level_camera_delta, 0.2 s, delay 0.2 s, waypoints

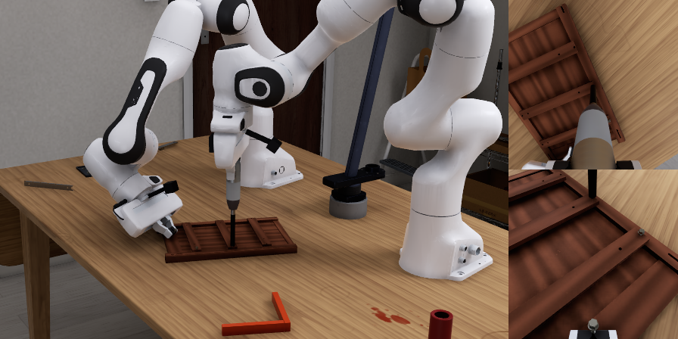R -191 744 1811, 71 61 -35, -44 0 -90, 2. L -38 565 1737, 1 100 0, -19 0 -98, 32. Camera 774, 0 31 95, 100 -2 0

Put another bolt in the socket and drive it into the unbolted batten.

R500503500500500500498 L500500500500500500468
